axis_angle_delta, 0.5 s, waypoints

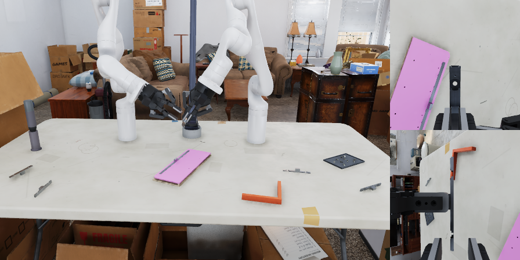R 419 -44 248, 14 84 -53, 0 -53 -85, 27. L 465 14 250, 0 -53 -85, 1 -85 53, 7. Camera 1581 92 585, -94 -4 -33, -5 100 0

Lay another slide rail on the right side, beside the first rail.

right position: 3.1 -13.0 -2.1; rotation: -1.00 0.02 -0.07 14.7; gripper: 2.6
left position: -3.8 1.5 -1.2; rotation: 0.43 0.43 0.79 10.2; gripper: 0.0
